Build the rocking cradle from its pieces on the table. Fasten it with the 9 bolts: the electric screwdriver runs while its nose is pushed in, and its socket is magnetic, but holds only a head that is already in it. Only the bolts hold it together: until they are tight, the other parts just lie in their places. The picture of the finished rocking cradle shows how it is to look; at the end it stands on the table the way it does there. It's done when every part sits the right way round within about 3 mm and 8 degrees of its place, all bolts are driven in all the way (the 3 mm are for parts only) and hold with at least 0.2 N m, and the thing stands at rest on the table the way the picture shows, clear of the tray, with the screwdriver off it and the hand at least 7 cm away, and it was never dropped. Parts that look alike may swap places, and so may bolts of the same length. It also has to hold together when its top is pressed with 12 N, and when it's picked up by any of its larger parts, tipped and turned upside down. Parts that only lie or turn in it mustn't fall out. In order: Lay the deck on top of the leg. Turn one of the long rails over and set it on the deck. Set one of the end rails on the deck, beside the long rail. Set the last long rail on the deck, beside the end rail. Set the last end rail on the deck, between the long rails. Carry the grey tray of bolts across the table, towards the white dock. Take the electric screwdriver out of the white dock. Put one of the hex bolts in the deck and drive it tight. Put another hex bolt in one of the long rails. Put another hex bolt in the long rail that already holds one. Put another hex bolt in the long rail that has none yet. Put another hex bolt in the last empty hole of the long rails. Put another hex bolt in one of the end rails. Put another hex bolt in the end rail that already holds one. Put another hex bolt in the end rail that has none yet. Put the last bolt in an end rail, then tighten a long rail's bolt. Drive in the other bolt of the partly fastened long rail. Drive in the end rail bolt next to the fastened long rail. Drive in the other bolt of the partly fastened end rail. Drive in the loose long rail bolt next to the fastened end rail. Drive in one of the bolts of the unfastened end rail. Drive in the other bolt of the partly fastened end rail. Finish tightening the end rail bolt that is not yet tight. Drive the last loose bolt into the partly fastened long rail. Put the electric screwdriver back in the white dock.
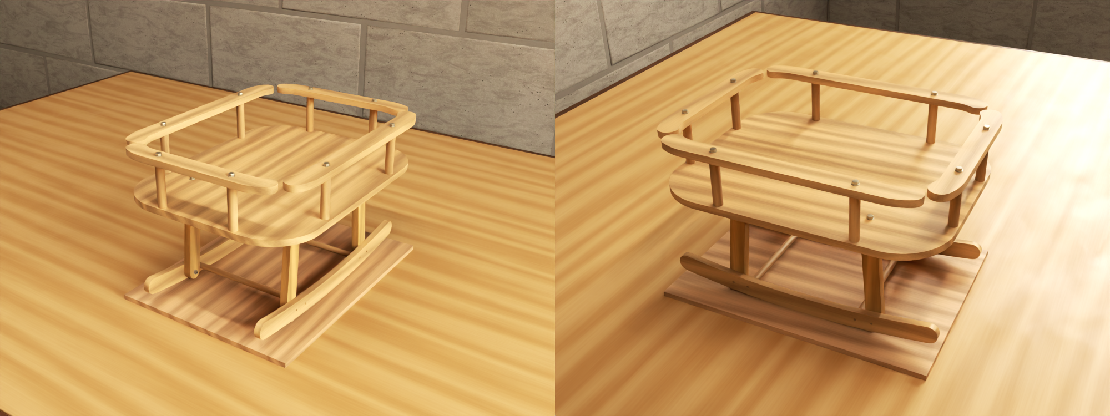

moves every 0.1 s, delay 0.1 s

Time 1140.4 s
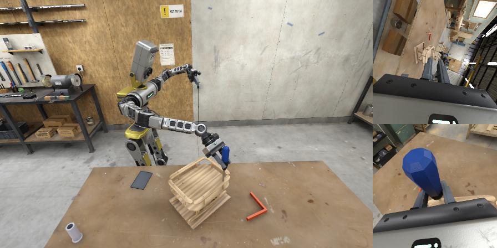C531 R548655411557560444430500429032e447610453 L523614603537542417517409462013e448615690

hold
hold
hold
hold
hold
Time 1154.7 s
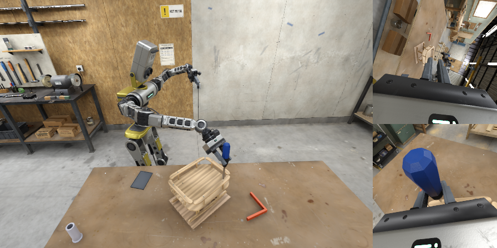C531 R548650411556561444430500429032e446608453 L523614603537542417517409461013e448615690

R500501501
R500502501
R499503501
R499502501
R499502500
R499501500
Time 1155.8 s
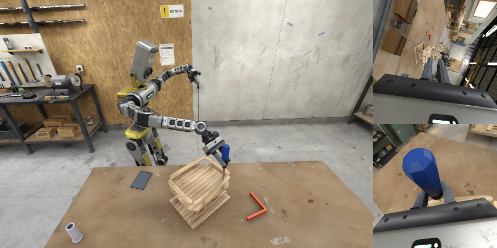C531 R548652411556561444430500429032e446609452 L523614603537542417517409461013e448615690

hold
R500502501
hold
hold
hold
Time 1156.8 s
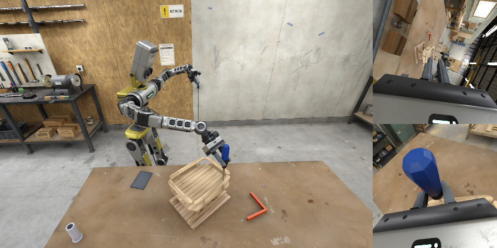C531 R548652411557560444430500429032e446609452 L523614603537542417517409462013e448615690

hold
hold
hold
hold
R501501501
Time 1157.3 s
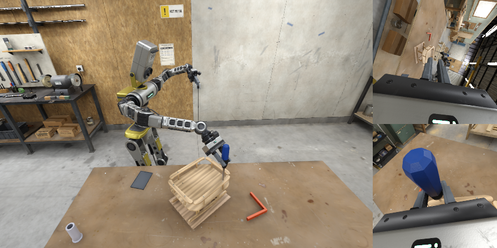C531 R548652411557560444430500429032e446609452 L523614603537542417517409462013e448615690

R501500501
R501499501
R500498501
R500497500
hold
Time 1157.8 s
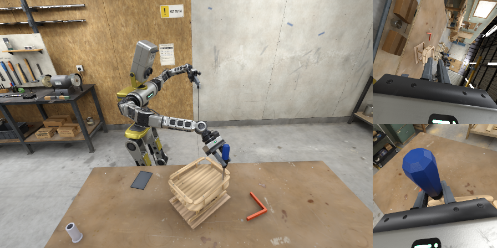C531 R548652412556561444430500429032e446609453 L523614603537542417517409461013e448615690

hold
R500499500
R500500500
hold
R500500500
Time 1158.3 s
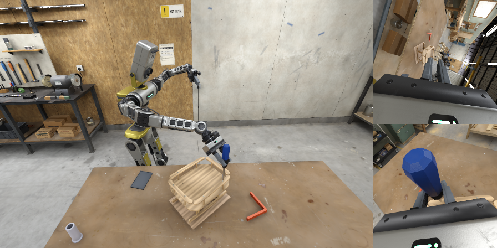C531 R548652412556561444430500429032e446609453 L523614603537542417517409461013e448615690

R499501500
R499502500
hold
R500503500
hold
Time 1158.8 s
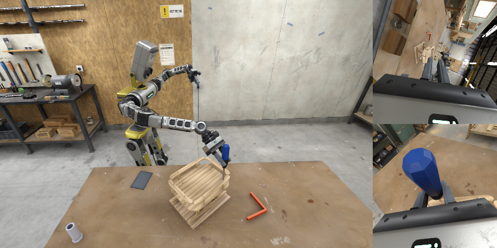C531 R548652412557561444430500429032e446609452 L523614603537542417517409462013e448615690

hold
hold
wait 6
R500502500
R499501500
R499500500
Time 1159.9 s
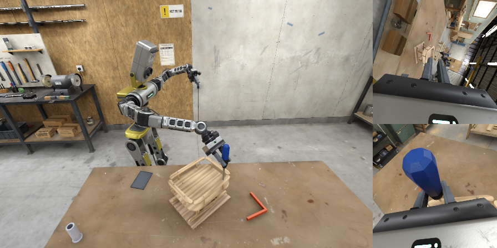C531 R548653412557561444430500429032e446609452 L523614603537542417517409462013e448615690

R500500500
R500498500
R500497500
hold
R500497499
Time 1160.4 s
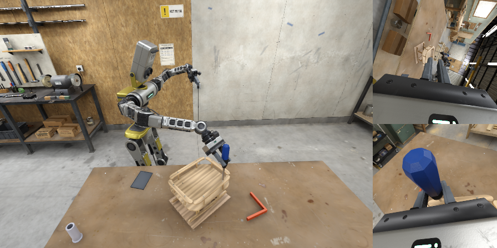C531 R548652412556561444430500429032e446609452 L523614603537542417517409461013e448615690

R500498500
hold
R500500501
R499501501
hold
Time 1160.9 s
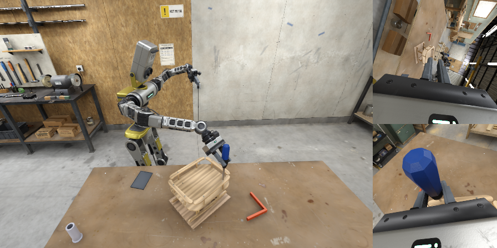C531 R548652411556561444430500429032e446609452 L523614603537542417517409461013e448615690

R499501500
hold
R500502499
hold
hold
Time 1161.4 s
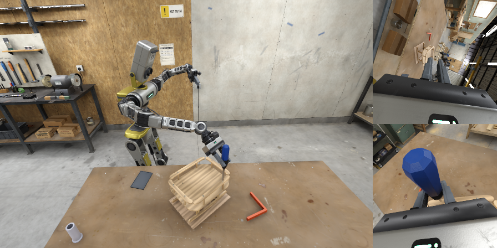C531 R548653411556561444430500429032e446609452 L523614603537542417517409461013e448615690

hold
hold
hold
hold
hold
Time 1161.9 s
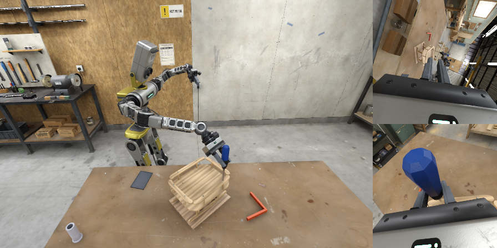C531 R548653411556561444430500429032e446609452 L523614603537542417517409461013e448615690

hold
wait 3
R499500500
R499501500
R500502500
hold
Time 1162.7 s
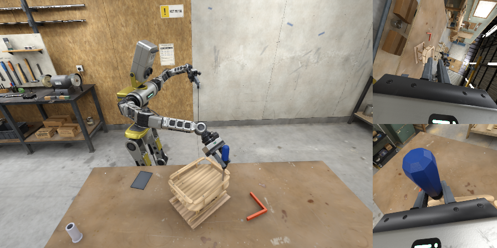C531 R548654411557561444430500429032e446609452 L523614603537542417517409461013e448615690

R501500500
R501500500
R501500500
hold
R501500500
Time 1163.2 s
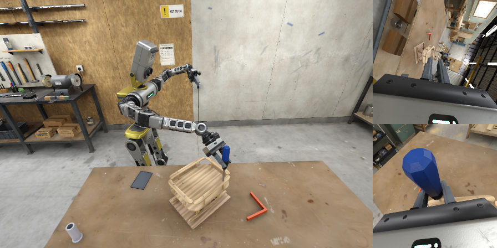C531 R548654411556561444430500429032e447610453 L523614603537542417517409461013e448615690

hold
R500500500
hold
hold
hold
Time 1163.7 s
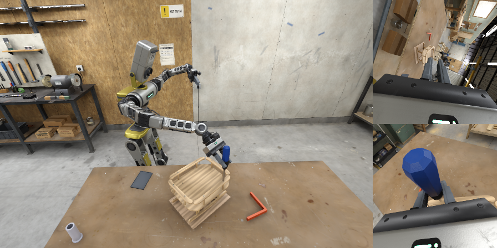C531 R548654411557561444430500429032e447610453 L523614603537542417517409461013e448615690

hold
hold
R500501501
R500502501
R500503500
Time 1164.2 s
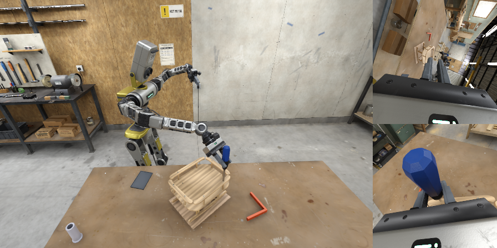C531 R548654411557561444430500429032e447610453 L523614603537542417517409462013e448615690

R500504500
R500504500
R500504499500500500500
R500505499
R501505499
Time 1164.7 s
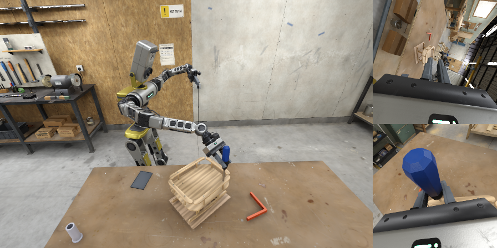C531 R548655411557560444430500429032e447610453 L523614603537542417517409462013e448615690

R501505500
R500506500
R500507500
hold
R500506500
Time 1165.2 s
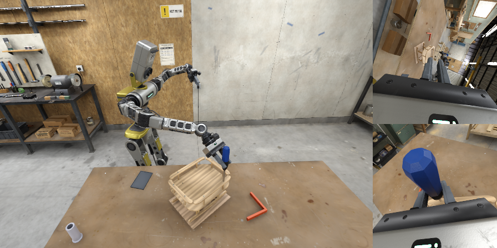C531 R548655411557560444430500429032e447611453 L523614603537542417517409462013e448615690

hold
hold
hold
hold
hold
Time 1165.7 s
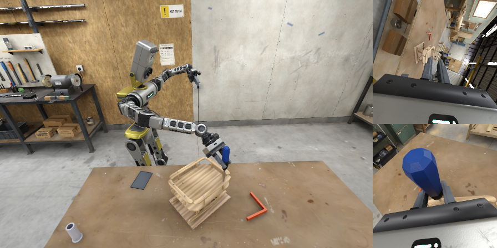C531 R548655411557560444430500429032e447611453 L523614603537542417517409462013e448615690

hold
hold
hold
hold
hold
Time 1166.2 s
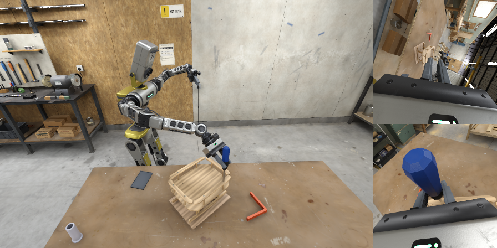C531 R548655411557560444430500429032e447611453 L523614603537542417517409462013e448615690

hold
hold
R500506500
R500507499
hold
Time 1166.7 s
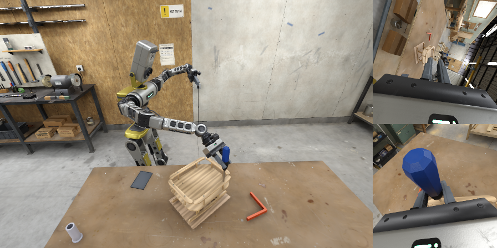C531 R548656411557560444430500429032e447611453 L523614603537542417517409462013e448615690

R500507500
R500507500
R500508499
hold
R500508499
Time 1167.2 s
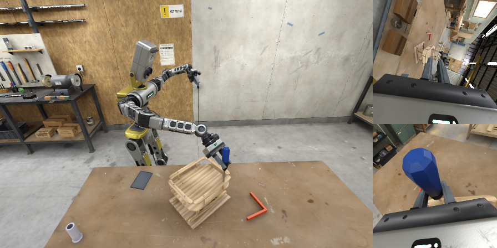C531 R548656411557560444430500429032e447611453 L522614603537542417517409462013e448615690

hold
hold
hold
hold
hold
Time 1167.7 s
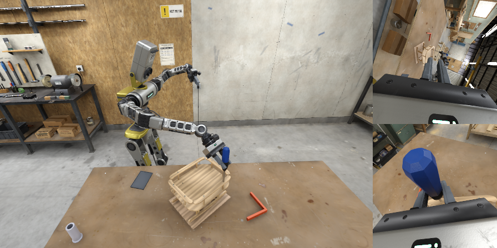C531 R548656411557560444430500429032e447611453 L523614603537542417517409462013e448615690

hold
hold
hold
hold
hold
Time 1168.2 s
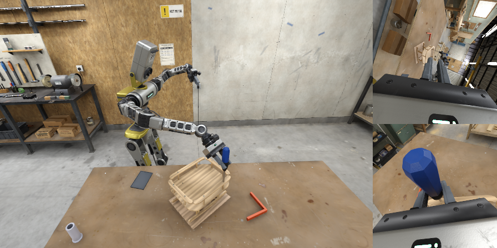C531 R548656411557560444430500429032e447611453 L523614603537542417517409462013e448615690

hold
hold
hold
hold
hold
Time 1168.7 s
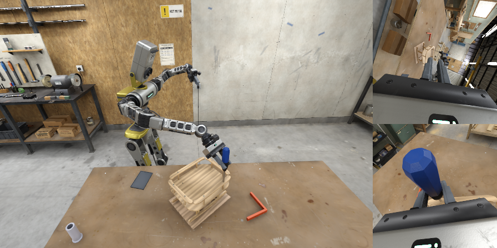C531 R548657411557560444430500429032e447611453 L523614603537542417517409462013e448615690

hold
hold
hold
hold
hold
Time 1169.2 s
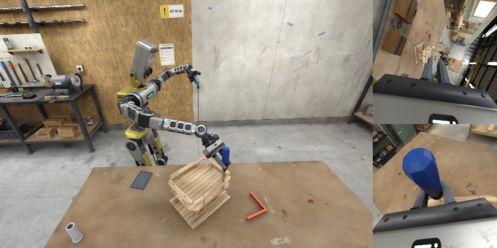C531 R548657411557560444430500428032e447611453 L523614603537542417517409462013e448615690

hold
hold
hold
hold
hold
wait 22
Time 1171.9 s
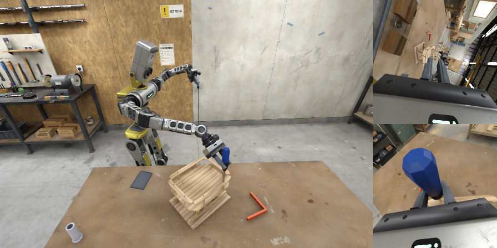C531 R548657411557560444430500429032e447611453 L523614603537542417517409462013e448615690

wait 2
R500505500500498501500
R501504500500494501500
R500496500501494501500
R499483500
R499472501500499500500
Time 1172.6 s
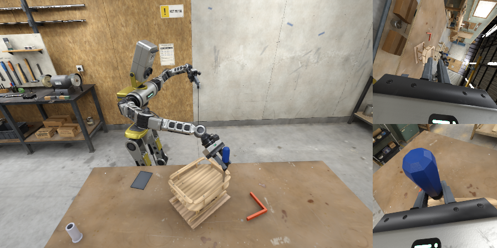C531 R549656411560560448434500425032e445611452 L523614603537542417517409462013e448615690

R500462501
R498472499
R494487494
R486497488500501500500
R477499483500502500500e480495487
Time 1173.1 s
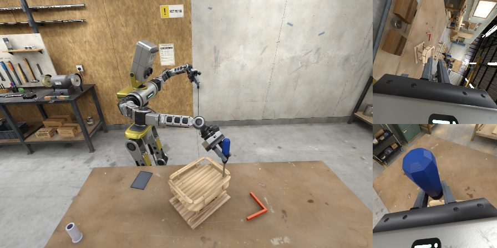C531 R547643410560561448435500424032e443606451 L523614603537542417517409462013e448615690

R468498476500502500500
R462498471500502500500
R463500469500503500500
R467503471500503500500
R475506477500502500500
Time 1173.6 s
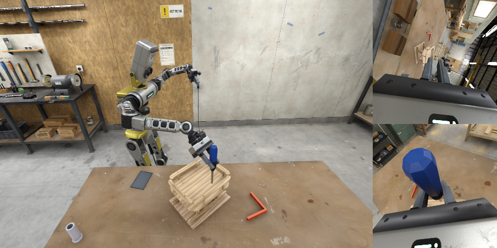C531 R530643397558561446432500427032e427605442 L523614603537542417517409461013e448614690

R482510484
R489511491500501500500
R495509496
R499506499
hold
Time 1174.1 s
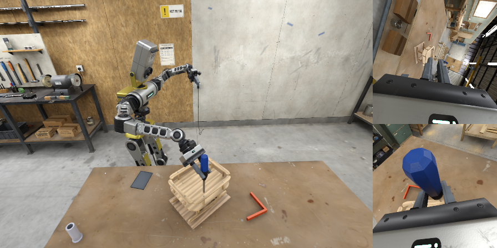C531 R521649389557561444430500429032e420608440 L523614603537542417517409461013e448614690

hold
hold
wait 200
R500498501
R499495501
R498491500
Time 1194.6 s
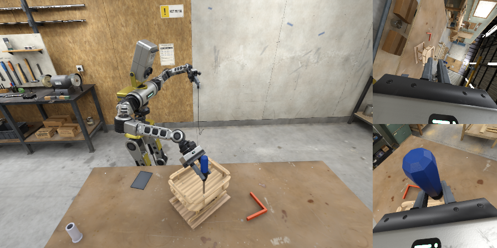C531 R521649389557561444430500429032e421608440 L523614603537542417517409461013e448614690

R491488500
R483486500
R473488499
R465493498
R463500499
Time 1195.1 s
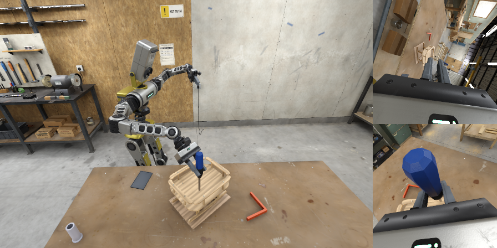C531 R514644389557561444430500429032e413608438 L523614603537542417517409461013e448614690

R466505500
R475510500
R485511500
R493510500
R497507501
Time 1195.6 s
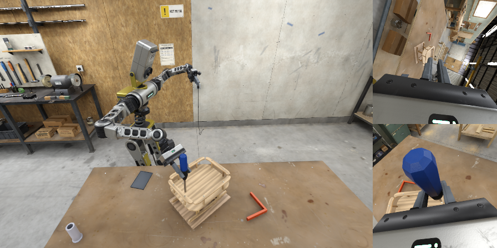C531 R498647389557561444430500429032e397613436 L523614603537542417517409461013e448614690

R499504501
hold
hold
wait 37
R500500500
R500501500
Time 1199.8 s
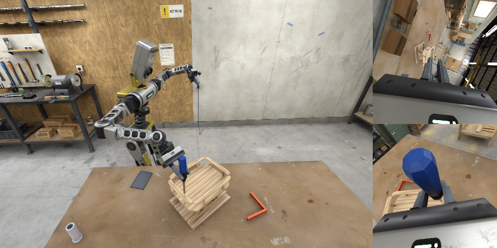C531 R498649389557561444430500429032e396613436 L523614603537542417517409461013e448614690

R500503500
R500505500
R501506500
R501505500
R500503501
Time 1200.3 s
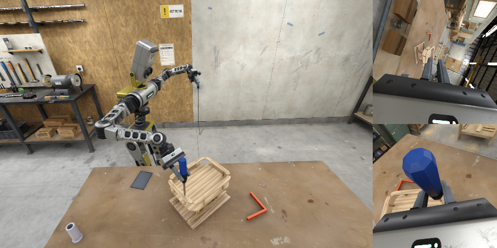C531 R498652389557561444430500429032e397614436 L523614603537542417517409461013e448614690

R499502501
hold
R499499500
hold
hold
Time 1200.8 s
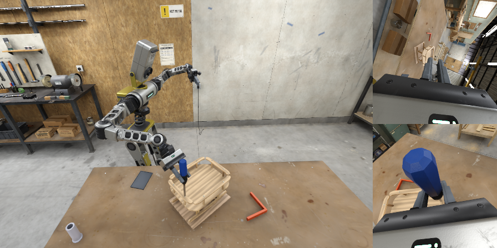C531 R498654389557561444430500429032e397614436 L523614603537542417517409461013e448614690

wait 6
R500499501
hold
R500499502
hold
hold
R500499500
hold
hold
hold
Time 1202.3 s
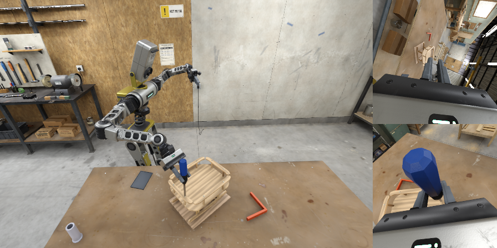C531 R498654389557561444430500429032e397614436 L523614603537542417517409461013e448614690

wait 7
R499500500
R499501500
R499501500
R500501500
hold
hold
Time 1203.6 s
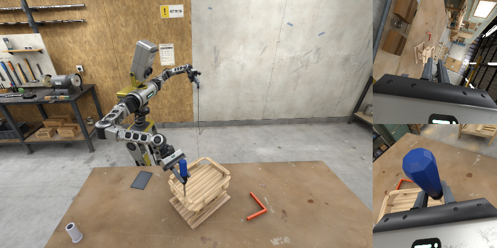C531 R498654389557561444430500429032e397614436 L523614603537542417517409461013e448614690

hold
hold
R499500500
R498500499
hold
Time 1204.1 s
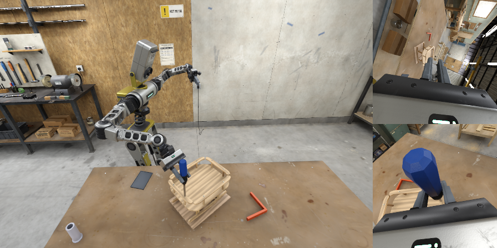C531 R498654389557561444430500429032e397614436 L523614603537542417517409461013e448614690

hold
R499500499
hold
hold
hold
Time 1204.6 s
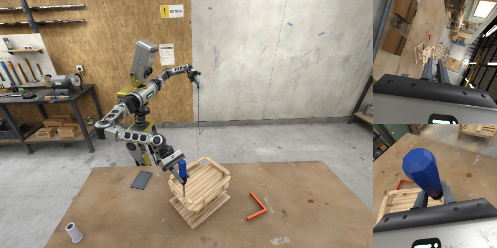C531 R497654388557561444430500429032e396614436 L523614603537542417517409461013e448614690

hold
hold
hold
hold
hold
hold
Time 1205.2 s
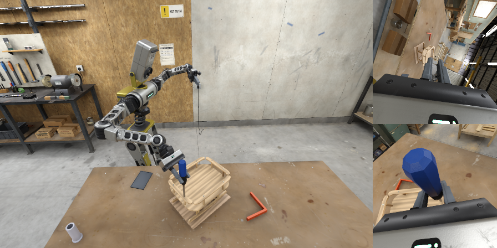C531 R497654388557561444430500429032e396614436 L523614603537542417517409461013e448614690

hold
R501500500
R501501500
R500501500
R500502500
R500503500
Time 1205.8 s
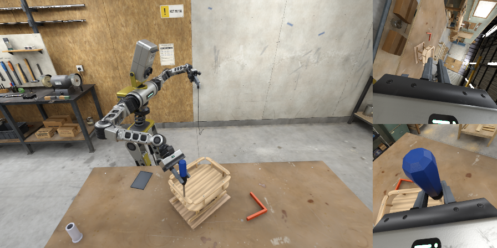C531 R497654388556561444430500429032e397614436 L523614603537542417517409462013e448614690

R500504500
R500504500
R500504500
R500505499
R500506499
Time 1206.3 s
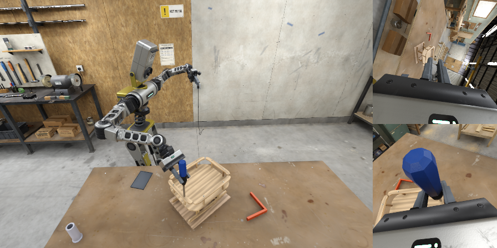C531 R497655389557560444430499429032e396614436 L523614603537542417517409462013e448614690

R500506499
R500506500
hold
R500506499
hold
